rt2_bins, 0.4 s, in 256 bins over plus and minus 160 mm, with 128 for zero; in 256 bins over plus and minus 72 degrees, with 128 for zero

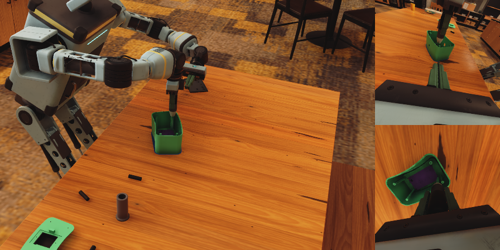R 499 4 918, 1 0 -100, -23 97 0, 34. L 499 212 899, 1 -94 -35, -100 -1 0, 2. Base. Camera 1042 -1597 1923, -24 80 -55, 95 32 6

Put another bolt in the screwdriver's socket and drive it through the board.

0 128 128 128 128 128 128 255 128 128 128 128 128 128 255 128 128 128
